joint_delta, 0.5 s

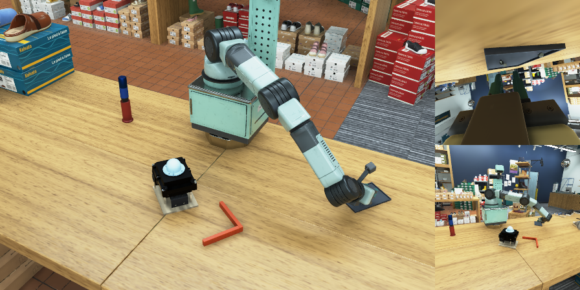R joints -53 91 21 44 37 71 53, 125 575 40, -83 26 -50, -30 -95 0, 24. Camera 1320 669 973, -72 -40 -57, -48 88 0

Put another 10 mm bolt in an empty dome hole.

R496514499479498507501490
